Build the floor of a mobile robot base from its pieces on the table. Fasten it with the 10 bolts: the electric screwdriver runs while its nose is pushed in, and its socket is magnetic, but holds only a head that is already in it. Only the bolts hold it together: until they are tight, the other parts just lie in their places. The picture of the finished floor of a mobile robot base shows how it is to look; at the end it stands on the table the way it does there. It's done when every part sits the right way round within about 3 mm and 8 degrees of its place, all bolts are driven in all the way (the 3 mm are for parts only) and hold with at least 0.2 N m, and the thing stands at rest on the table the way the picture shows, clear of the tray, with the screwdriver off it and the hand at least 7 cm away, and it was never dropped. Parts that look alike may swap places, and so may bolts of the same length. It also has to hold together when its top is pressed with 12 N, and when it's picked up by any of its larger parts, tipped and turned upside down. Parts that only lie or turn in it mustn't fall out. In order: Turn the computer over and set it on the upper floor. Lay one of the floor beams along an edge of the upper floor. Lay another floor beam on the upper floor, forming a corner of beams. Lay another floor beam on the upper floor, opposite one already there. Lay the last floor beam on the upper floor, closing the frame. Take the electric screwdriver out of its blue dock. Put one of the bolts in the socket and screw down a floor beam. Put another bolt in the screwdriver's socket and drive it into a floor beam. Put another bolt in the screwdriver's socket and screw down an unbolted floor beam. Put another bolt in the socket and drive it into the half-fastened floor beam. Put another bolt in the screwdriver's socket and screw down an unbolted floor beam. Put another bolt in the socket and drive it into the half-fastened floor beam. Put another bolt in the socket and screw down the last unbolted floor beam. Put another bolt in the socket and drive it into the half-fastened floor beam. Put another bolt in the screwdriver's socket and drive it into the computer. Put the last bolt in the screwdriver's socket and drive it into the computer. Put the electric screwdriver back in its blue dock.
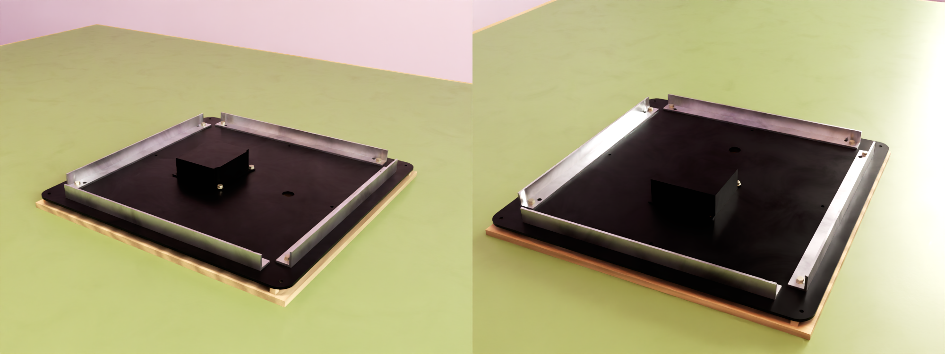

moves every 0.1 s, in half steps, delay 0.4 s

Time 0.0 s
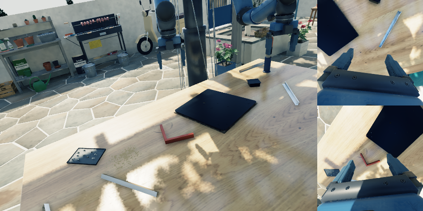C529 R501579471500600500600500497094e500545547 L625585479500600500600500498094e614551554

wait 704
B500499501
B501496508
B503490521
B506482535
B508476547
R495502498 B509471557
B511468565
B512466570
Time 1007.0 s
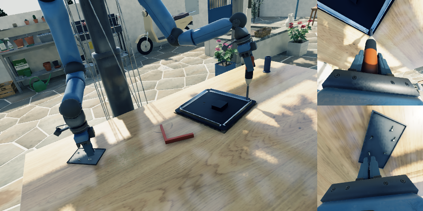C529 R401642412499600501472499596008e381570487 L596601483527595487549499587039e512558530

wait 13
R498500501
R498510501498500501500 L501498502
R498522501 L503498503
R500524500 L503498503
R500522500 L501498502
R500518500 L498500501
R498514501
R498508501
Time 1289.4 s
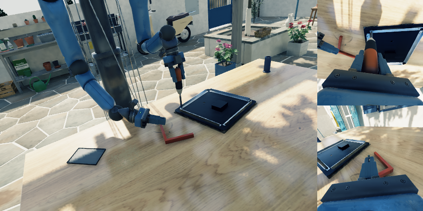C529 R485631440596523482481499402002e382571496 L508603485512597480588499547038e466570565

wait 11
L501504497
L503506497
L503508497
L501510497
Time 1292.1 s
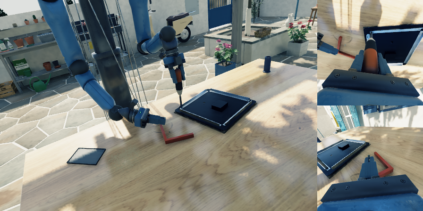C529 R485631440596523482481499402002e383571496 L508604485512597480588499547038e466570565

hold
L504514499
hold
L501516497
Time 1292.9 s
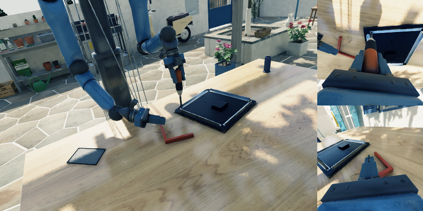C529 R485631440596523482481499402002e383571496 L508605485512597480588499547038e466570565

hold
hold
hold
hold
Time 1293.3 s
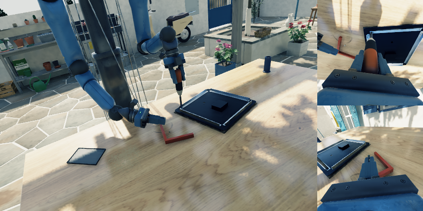C529 R485631440596523482481499402002e383571496 L508605485512597480588499547038e466570565

hold
hold
hold
hold
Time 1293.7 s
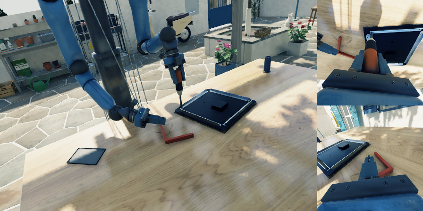C529 R485631440596523482481499402002e383571496 L508605485512597480588499547038e466570565

hold
hold
hold
hold
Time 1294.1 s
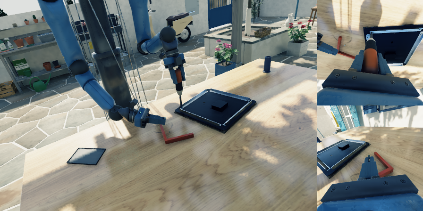C529 R485631440596523482481499402002e383571496 L508605485512597480588499547038e466570565

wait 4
L501508497
L501504497
L502498499
L502492499
L501494497
L501496497
L502500499
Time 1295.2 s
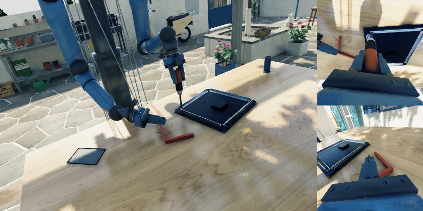C529 R485631440596523482481499402002e382571496 L508605485512597480588499547038e466570565

L502506499
L501510497
L499512498
L501512497
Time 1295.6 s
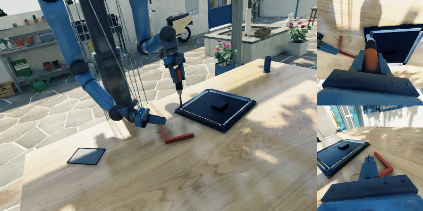C529 R485631440596523482481499402002e382571496 L508604485511597480588499547038e466570564

hold
hold
hold
hold
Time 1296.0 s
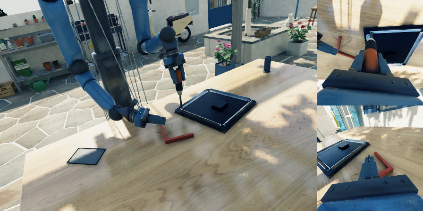C529 R485631440596523482481499402002e383570496 L508605485512597480588499547038e466570565

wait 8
L502504499
L502496499
L502486499
L500476500
L497460491
L488450479499506498500
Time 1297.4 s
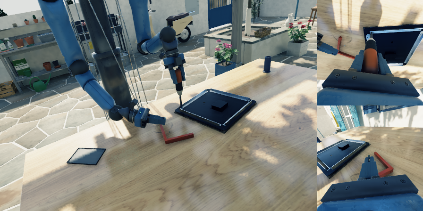C529 R485631440596523482481499402002e382571496 L508605485512597480588499547038e466570565

L477448459500514500500
L466454436500520500500
L463460420500524500500
L461462416499524503500
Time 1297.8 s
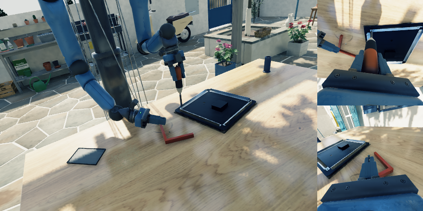C529 R485631440596523482481499402002e382571496 L508600484512597480588499547038e467570563

L461460421496524501500
L460458425496524499500
L460464425496522499500
L462474418498518501500
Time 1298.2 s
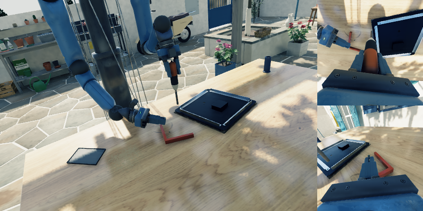C529 R485631440596523482481499402002e382571496 L500589469509597478595498532038e474571546

L466486417500512500500
L471496425503506501500
L478506451503502501500
L487514481
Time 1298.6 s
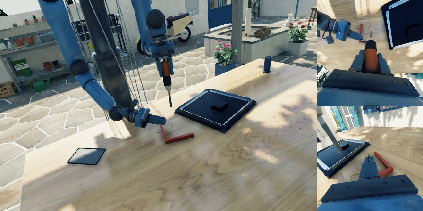C529 R485631440596523482481499402002e382571496 L492582451505597475599499515038e476568530

L494512502
hold
hold
R500498500 L501498502
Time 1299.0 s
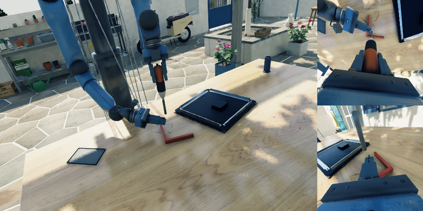C529 R485631440596523482481499402002e382571496 L486582437503597476599499511038e476565521

hold
hold
hold
hold
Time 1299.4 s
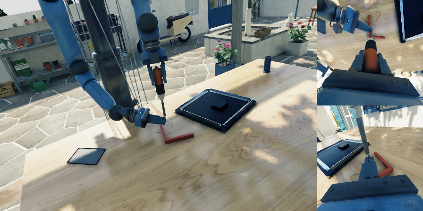C529 R485631440596523482481499402002e382571496 L486583438503597476599499511038e476565522

hold
hold
hold
hold
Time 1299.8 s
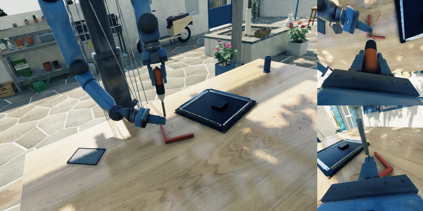C529 R485631440596523482481499402002e382571496 L486584438503597476599499511038e476565522

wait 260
L500500500
L499504498
L499508496
L497508497
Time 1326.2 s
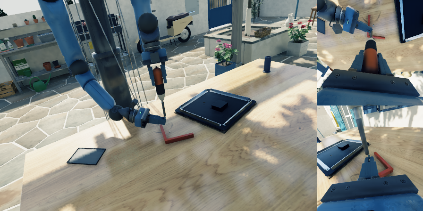C529 R485631440596523482481499402002e382571496 L486583438503597476599499511038e476565522

L498506501
R500498500 L499504503
L501506502
R502494499498500494500 L500506500
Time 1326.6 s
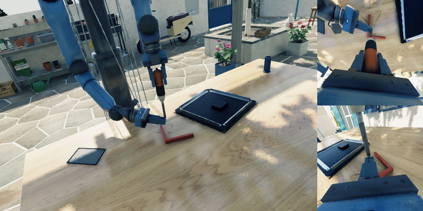C529 R485631440596523482481499402002e382571496 L486585437504597476599499511038e476565522

R502494499498500488500 L500506500
R504494499498500484500 L498506501
R504494499495500481500 L498506501
R503494501494500479500 L499506503501500502500
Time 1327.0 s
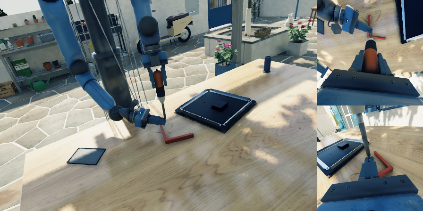C529 R485632440595523482481499402002e383571496 L486586437503597476599499511038e475565522

R503494501497500480500
R504494499496498482500 L498504501
R502492499497498486500
hold
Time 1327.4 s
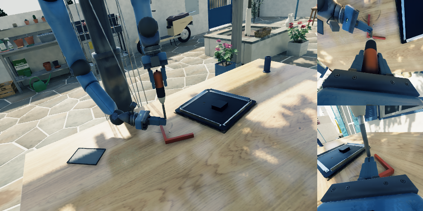C529 R485632440598509481481499402002e387570491 L486587437504597476599499511038e475566523

R501496502499500498500
L499502503
L499500503
L499496503
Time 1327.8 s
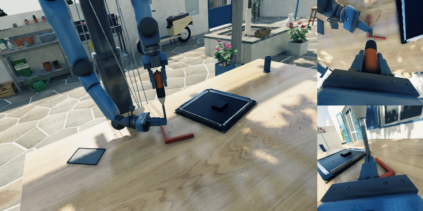C529 R486631439598501481481500402002e392568486 L486587437503597476599499511038e475566522

L498494501
hold
hold
hold
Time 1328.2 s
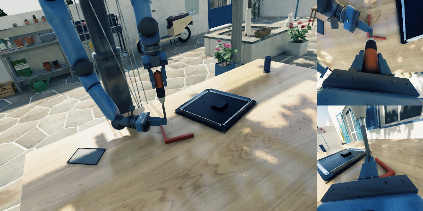C529 R486631440598500481481499402002e393568486 L485587437504597476599499511038e475566522

hold
hold
hold
hold
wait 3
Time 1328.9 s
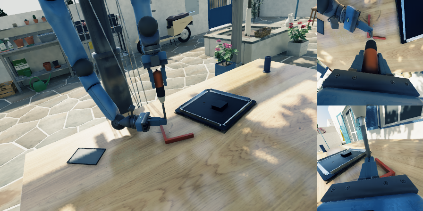C529 R486631440598500481481499402002e393568486 L485586437504597476599499511038e475565522

hold
hold
hold
hold
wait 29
